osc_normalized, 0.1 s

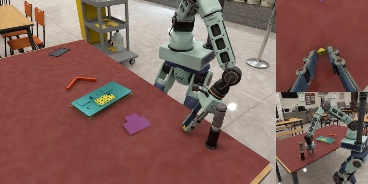R 421 292 30, 31 -36 -88, -75 -67 0, 29. Base. Camera 1086 568 671, -63 -54 -56, -65 76 -1

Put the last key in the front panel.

[-0.005, 0.009, -0.005, -0.087, -0.075, 0.000, 0.57, 0.000, 0.000, 0.000]
